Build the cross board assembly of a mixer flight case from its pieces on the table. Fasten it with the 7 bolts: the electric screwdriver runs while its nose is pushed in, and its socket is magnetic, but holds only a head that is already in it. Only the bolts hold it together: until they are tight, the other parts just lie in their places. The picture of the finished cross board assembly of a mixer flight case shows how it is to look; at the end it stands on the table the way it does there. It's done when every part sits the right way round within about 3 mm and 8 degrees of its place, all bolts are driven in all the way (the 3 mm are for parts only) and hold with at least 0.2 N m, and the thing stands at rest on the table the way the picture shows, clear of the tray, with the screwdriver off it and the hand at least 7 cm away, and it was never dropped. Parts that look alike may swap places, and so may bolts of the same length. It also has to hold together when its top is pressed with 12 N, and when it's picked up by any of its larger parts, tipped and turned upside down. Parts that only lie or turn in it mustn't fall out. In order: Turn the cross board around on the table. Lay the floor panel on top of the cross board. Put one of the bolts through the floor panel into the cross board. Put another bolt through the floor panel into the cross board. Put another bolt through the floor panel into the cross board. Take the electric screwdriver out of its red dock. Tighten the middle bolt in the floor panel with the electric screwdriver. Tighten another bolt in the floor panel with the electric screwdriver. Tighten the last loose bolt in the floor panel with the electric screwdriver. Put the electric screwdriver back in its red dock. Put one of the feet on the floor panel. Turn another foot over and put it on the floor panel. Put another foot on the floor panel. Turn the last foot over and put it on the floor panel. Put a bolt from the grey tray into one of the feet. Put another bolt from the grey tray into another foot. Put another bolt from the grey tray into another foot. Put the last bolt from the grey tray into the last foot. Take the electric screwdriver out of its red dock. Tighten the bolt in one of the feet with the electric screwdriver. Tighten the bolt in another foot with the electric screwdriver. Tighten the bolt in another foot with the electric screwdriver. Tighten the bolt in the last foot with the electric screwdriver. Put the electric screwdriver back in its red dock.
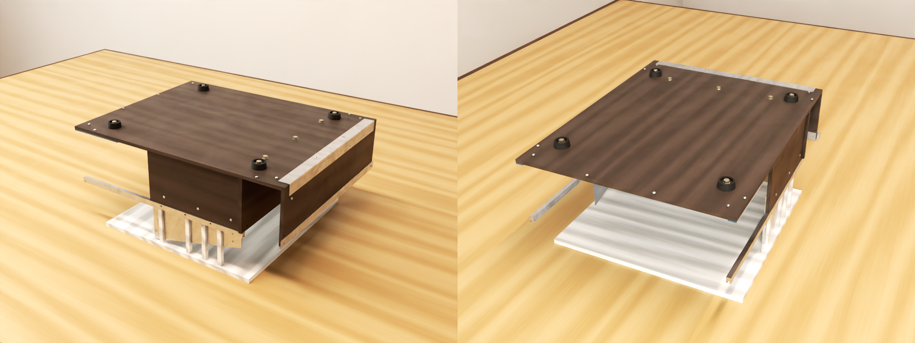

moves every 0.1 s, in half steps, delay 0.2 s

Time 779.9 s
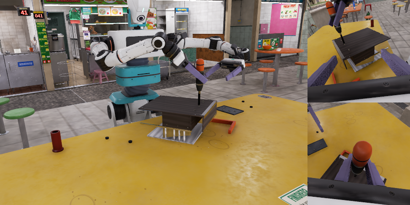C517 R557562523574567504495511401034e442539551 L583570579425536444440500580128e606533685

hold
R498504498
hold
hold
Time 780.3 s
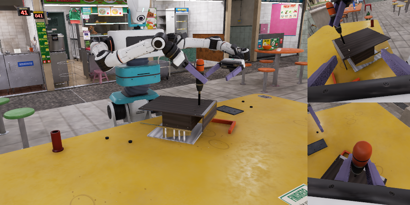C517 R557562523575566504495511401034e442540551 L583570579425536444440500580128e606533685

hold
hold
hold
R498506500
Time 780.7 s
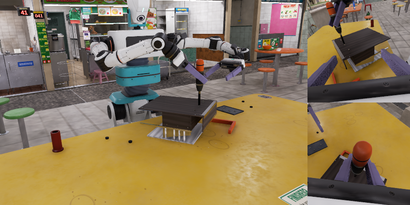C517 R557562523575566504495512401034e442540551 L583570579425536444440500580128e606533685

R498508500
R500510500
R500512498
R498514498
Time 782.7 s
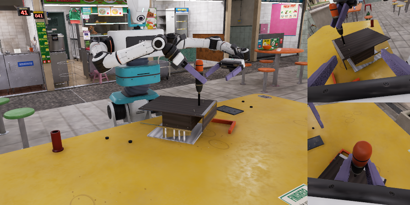C517 R557564527575566496495500400034e439541550 L582570579425536444440500580128e606533685

R500518500
hold
hold
R500518500
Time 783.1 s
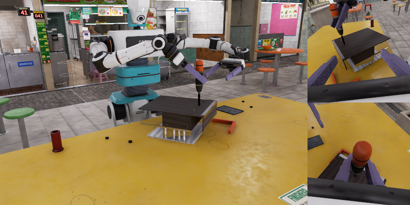C517 R557564527575566496495500400034e439541550 L582570579425536444440500580128e606533685

hold
R500520500
hold
hold
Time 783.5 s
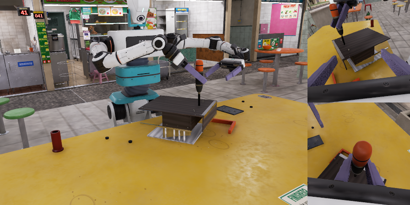C517 R557564527575566496495500400034e439541550 L583570579425536444440500580128e606533685

hold
hold
hold
hold
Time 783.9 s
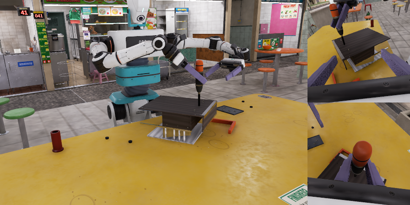C517 R557564527575566496495500400034e439542550 L583570579425536444440500580128e606533685

hold
hold
hold
hold
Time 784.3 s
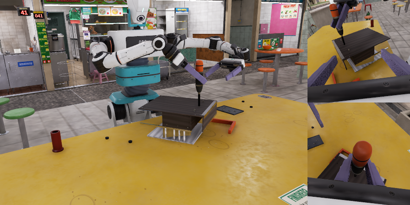C517 R557564527575566496495500400034e439542550 L583570579425536444440500580128e606533685

R500518500
hold
R500520500
hold
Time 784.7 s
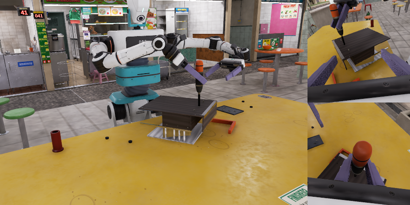C517 R557564527575566496495500400034e439542550 L583570579425536444440500580128e606533685

hold
hold
hold
hold
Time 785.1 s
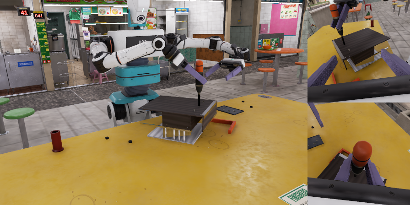C517 R557564527575566496495500400034e439542550 L582570579425536444440500580128e606533685

hold
hold
hold
hold
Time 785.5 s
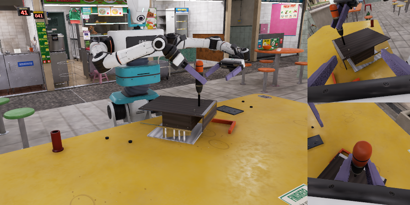C517 R557565527575566496495500400034e439542550 L583570579425536444440500580128e606533685

hold
hold
hold
hold
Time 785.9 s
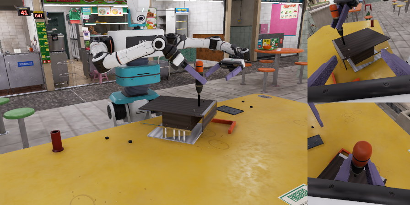C517 R557565527575567496495500400034e439542550 L583570579425536444440500580128e606533685

R500518500
hold
hold
R500518500
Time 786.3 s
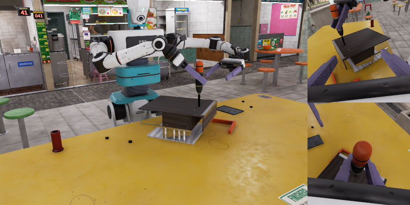C517 R557565527575566496495500400034e439542550 L583570579425536444440500580128e606533685

R500520500
hold
hold
hold
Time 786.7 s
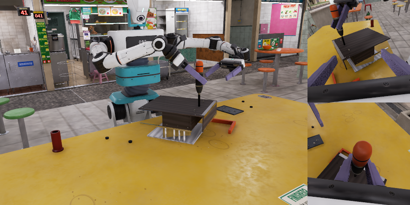C517 R557565527575566496495500400034e439542550 L582570579425536444440500580128e606533685

hold
hold
hold
hold
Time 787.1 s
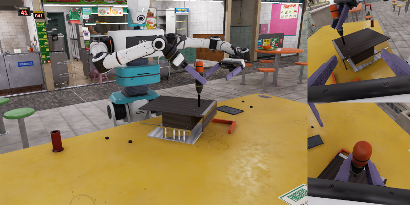C517 R557565527575566496495500400034e439542550 L582570579425536444440500580128e606533685

hold
Re491482493
hold
R498516500500498504500
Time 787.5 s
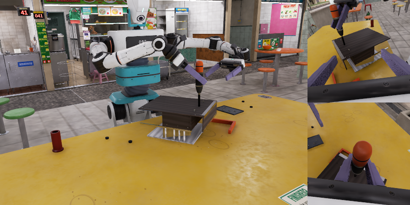C517 R557565527575566496495500400034e439542550 L582570579425536444440500580128e606533685

R498510500500496504500
R498504500500496502500
R498500500500496502500
R500498500500496502500
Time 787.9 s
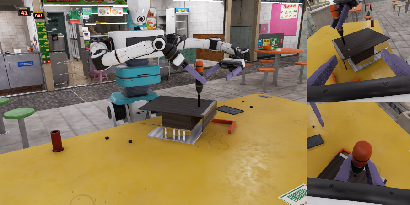C517 R557565527575567498497500400034e438539549 L583570579425536444440500580128e606534685

R500498500
R498496500500498502500
R498492500
R498490500
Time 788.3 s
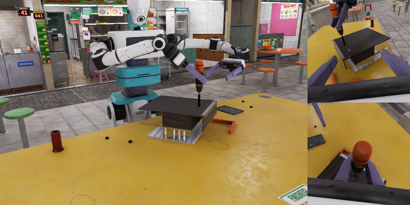C517 R557564527574567499499500400034e438538549 L583570579425536444440500580128e606534685

R498488502
R498486502
hold
R500498500
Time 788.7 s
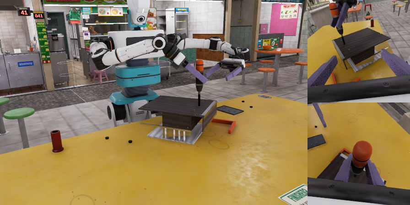C517 R557563527574567500500500400034e438538549 L583570579425536444440500580128e606534685

hold
hold
hold
hold
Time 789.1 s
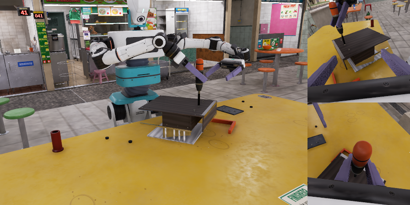C517 R557562527574567500500500400034e439537549 L583570579425536444440500580128e606534685

hold
hold
hold
hold
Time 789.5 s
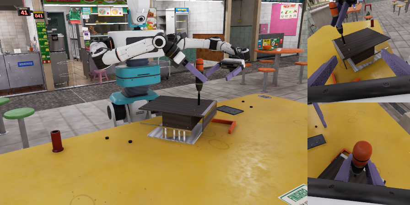C517 R557562527574567500500500400034e439537549 L583570579425536444440500580128e606534685

hold
hold
hold
hold
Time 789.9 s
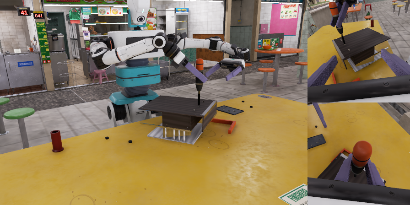C517 R557562527574567500500500400034e439537549 L583570579425536444440500580128e606534685

hold
hold
hold
hold
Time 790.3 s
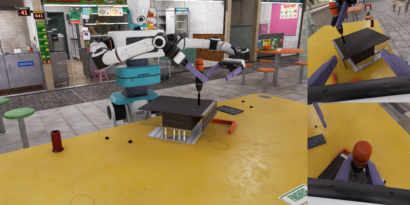C517 R557562527574567500500500400034e439537549 L583570579425536444440500580128e606534685

hold
hold
hold
hold
